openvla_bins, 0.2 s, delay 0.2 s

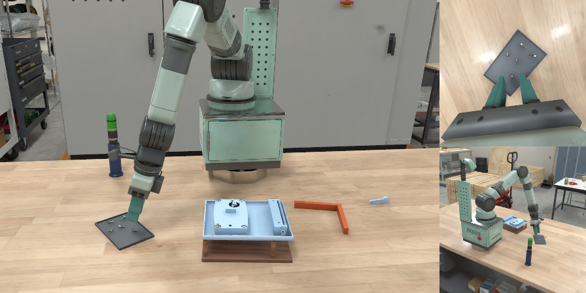R -215 167 1012, -31 89 35, 3 -36 93, 31. Camera 573, 1 -94 -35

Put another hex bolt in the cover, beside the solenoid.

125 131 129 127 129 125 100
